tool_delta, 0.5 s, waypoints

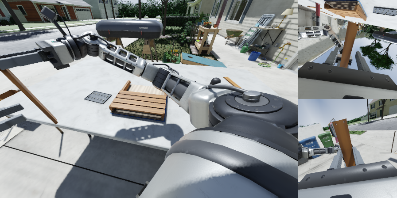R -336 85 238, -67 2 -74, -74 1 67, 32. L -371 214 192, 67 4 74, -74 0 67, 52. Base. Head -48 40. Camera 433, 0 64 77, 100 0 0

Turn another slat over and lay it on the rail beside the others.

R425510389493452535490 L539442402500564502500 B500500500 E500500
